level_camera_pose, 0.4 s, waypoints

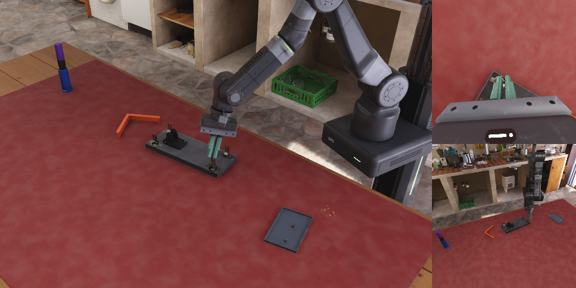R -12 873 1161, -20 96 -20, -98 -22 -5, 6. Base. Camera 971, 0 59 81, 100 0 0
R497718540480596480402478495006 B500500500

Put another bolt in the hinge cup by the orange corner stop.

R465716565486597518404491472000
